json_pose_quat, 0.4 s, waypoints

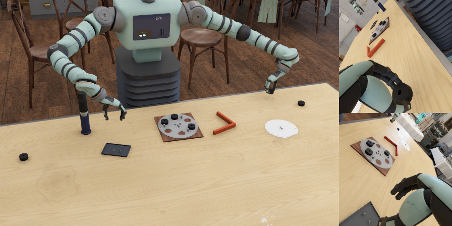R 522 -269 161, 0 0 -100, 17 99 0, 45, tips 13 10 105, 20 68 105, 5 68 105. L 302 601 54, 0 1 -100, -32 95 1, 30, tips 13 -17 105, 20 -60 106, 6 -59 106. Base. Camera 1901 -444 1050, -81 24 -53, 28 96 2
{"right": {"position": [0.522, -0.269, 0.161], "rotation": [0.001, -0.084, -0.996, -0.002], "gripper": 0.045, "thumb": [0.013, 0.010, 0.105], "index": [0.020, 0.068, 0.105], "middle": [0.005, 0.068, 0.105]}, "left": {"position": [0.302, 0.601, 0.054], "rotation": [0.001, 0.163, -0.987, -0.004], "gripper": 0.030, "thumb": [0.013, -0.017, 0.105], "index": [0.020, -0.060, 0.106], "middle": [0.006, -0.059, 0.106]}, "base": [0.000, 0.000, 0.000]}

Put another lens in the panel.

{"right": {"thumb": [0.013, 0.011, 0.105], "index": [0.020, 0.067, 0.105]}, "left": {"position": [0.340, 0.462, 0.074], "rotation": [0.000, 0.064, -0.998, 0.004], "gripper": 0.016, "thumb": [0.014, -0.027, 0.104], "index": [0.019, -0.054, 0.105], "middle": [0.006, -0.054, 0.105]}}
